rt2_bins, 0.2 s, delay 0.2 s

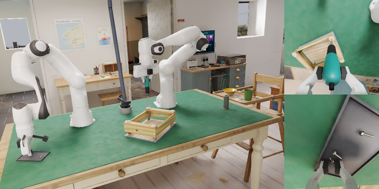R 377 -711 17, -1 0 -100, 99 -13 -1, 12. L 273 84 302, 0 0 -100, -20 98 0, 35. Camera 1746 -580 650, -89 37 -27, 40 91 -6

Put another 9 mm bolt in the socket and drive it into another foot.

0 128 128 128 128 128 128 215 128 127 127 128 127 128 176
